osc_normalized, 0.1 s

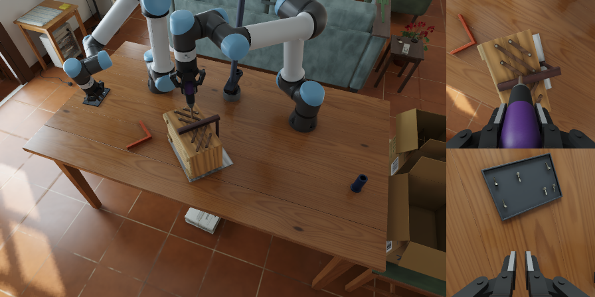R 343 -617 96, -33 -9 -94, -92 26 30, 11. L 426 -41 396, 0 0 -100, -50 87 0, 35. Camera 1204 375 1169, -57 -20 -80, -34 94 0

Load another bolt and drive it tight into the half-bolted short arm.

[-0.059, -0.095, -0.013, 0.029, -0.067, 0.082, 0.74, 0.000, 0.000, 0.000, 0.000, 0.000, 0.000, 0.40]
